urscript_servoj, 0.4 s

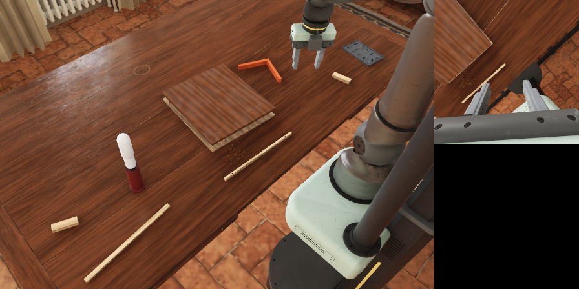R joints 27 -7 9 128 1 59 21, 344 -99 282, 0 0 -100, -65 -76 0, 54. Torso joints 488. Base. Camera -122 673 963, 47 -43 -77, -67 -74 0
servoj([0.4725, -0.1194, 0.1508, 2.2366, 0.0150, 1.0267, 0.3716])
rq_move(130)
set_torso([0.488])
set_base([0.000, 0.000, 0.0000])

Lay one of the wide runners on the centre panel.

servoj([0.3833, -0.0604, 0.3060, 2.3809, 0.0222, 0.8203, 0.8902])
rq_move(158)
